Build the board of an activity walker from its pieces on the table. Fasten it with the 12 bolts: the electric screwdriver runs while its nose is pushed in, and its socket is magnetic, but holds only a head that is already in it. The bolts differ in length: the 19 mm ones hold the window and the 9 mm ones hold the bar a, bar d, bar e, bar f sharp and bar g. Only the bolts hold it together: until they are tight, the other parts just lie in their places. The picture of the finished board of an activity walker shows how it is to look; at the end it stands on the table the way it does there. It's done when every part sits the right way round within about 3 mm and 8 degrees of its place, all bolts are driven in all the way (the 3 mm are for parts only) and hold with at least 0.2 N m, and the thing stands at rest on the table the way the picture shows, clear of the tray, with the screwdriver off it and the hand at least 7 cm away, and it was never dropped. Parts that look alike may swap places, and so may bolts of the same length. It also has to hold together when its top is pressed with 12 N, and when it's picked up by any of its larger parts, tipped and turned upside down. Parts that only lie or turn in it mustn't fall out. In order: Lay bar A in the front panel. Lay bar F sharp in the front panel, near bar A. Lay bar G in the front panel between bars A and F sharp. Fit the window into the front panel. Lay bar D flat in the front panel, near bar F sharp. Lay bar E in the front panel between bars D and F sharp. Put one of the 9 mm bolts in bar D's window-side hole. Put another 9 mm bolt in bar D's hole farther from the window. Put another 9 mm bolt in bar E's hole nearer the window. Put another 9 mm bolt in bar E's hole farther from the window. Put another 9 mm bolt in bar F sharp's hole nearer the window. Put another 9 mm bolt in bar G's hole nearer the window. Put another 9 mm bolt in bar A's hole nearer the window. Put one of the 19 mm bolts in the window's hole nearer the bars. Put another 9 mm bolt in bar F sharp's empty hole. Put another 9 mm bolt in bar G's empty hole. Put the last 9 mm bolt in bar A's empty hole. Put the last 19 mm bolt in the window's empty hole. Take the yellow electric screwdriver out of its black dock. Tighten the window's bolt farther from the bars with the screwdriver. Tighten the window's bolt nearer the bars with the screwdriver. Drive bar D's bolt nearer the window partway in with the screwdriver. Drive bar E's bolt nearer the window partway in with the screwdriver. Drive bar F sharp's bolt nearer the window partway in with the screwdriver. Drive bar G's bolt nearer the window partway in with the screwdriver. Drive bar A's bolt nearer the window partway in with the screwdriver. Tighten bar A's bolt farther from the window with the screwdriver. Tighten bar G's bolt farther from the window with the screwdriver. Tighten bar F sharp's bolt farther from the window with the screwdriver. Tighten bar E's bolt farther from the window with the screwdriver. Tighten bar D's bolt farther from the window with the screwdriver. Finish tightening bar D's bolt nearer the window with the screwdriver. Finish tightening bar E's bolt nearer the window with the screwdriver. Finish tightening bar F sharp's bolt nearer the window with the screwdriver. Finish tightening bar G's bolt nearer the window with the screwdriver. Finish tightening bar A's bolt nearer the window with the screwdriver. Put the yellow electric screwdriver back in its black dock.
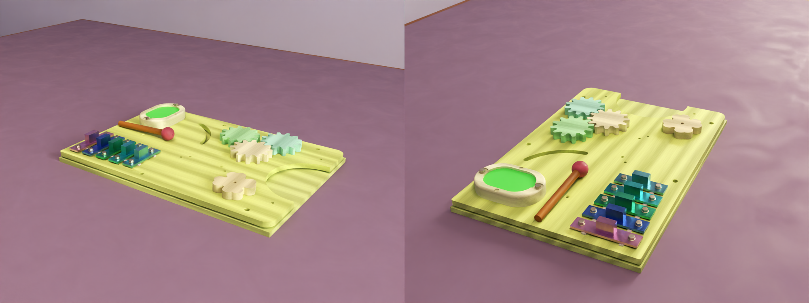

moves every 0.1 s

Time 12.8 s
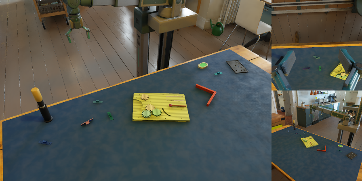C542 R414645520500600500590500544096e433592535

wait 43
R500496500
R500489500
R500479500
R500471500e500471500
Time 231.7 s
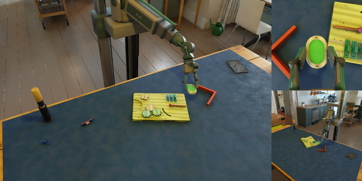C542 R577697471510580441401500484051e554644522

R469497437499510500500
R469499439500510501500
R468500441500510501500
R471503448500509501500
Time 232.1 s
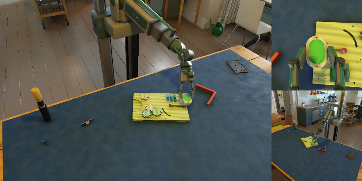C542 R566696450503580440400500495051e550644503

R476507457499507500500
R484512469499505500500
R490515480
R495515489500502500500
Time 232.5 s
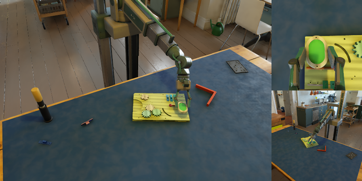C542 R559700438499580440400500502051e547647492

R497512495
R499507499
R500503500
hold
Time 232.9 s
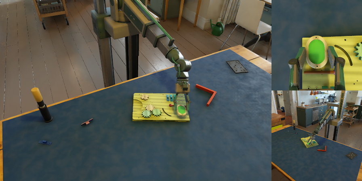C542 R558703437498580440400500503051e546650491

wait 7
R500501500
R501504500499500500500
R501509501499500499500
R501512501
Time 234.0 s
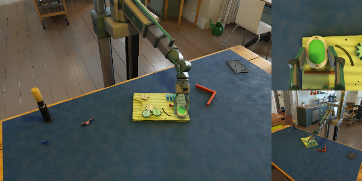C542 R559704437498580439400500503051e547651491

R500513501
R500510500
hold
hold
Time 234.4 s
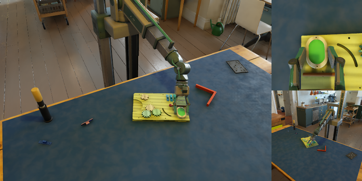C542 R559708437499579439400501503051e546654491

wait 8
R500501500
R500502500
R500503500
R500503500
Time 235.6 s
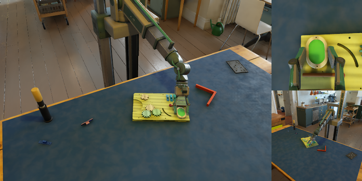C542 R559708437499579439400501503051e546655491

hold
R500502500
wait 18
R500501500500500500515
R500501500500500500510
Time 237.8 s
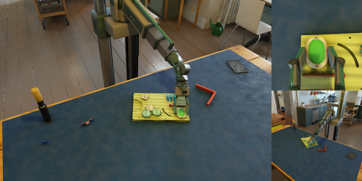C542 R559709437499579439400501503051e546655491

hold
hold
hold
hold
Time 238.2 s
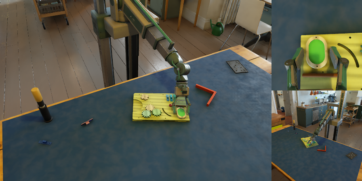C542 R559709437499579439400501503062e546655491

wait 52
R500498500
R499495500
R499490500
R499484500500501500500
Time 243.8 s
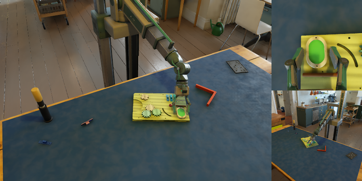C542 R559707437499579439400501503061e546654491

R496479499501505500500
R491477498502511500500
R483480497503519500500
R477484497505527499504
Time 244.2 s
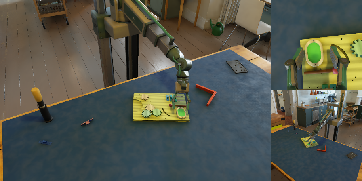C542 R556700437493581441401501514061e547647490

R472491497506534499500
R468496497507539498500
R465500497507542497500
R464502496506544496500
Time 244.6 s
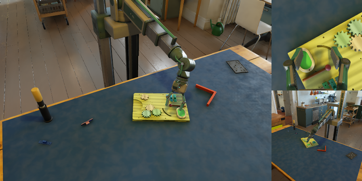C542 R546698436473585455416501554066e548644482

R464501496506544495500
R465501497505544494500
R465500497505544494500
R466500497504544493500
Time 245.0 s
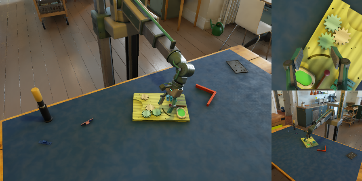C542 R533698435461590478454501589065e544642469

R466500497503544493500
R466501498502543493504
R467501498501543492500
R468501497500543492500
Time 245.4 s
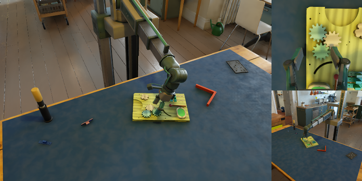C542 R522699434464593501503501600067e533641457

R468500497498544492500
R467500497498544493500
R466500497497544493500
R466500496496543494500
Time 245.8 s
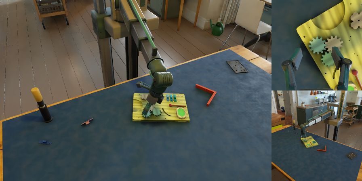C542 R511699433477596514553500585070e518639449

R466501495495543494500
R467501495494543495500
R466501495493544496500
R466501495493544497504
